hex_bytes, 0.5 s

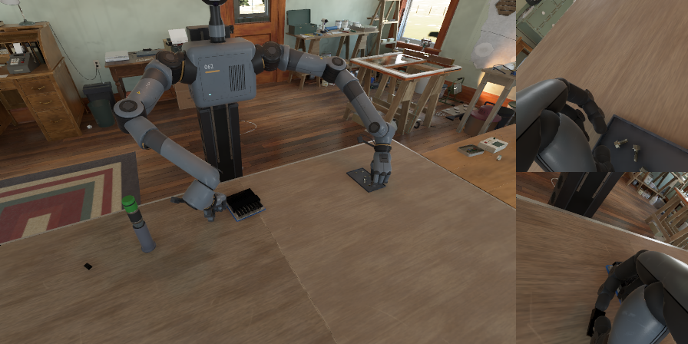R -172 693 653, 0 100 0, 27 0 96, 0, tips 17 33 108, 25 55 110, 6 45 63, -14 43 56. L 484 698 837, -1 100 0, 12 0 99, 5, tips 17 -31 108, 25 -61 109, 6 -44 75, -13 -40 67. Base. Camera 722, -1 60 80, 100 2 0

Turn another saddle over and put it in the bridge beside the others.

7339E55E87F6805646FFF800800800800800800800800800800800800800800800800800800F44800800800800800800800800800800800800800800800
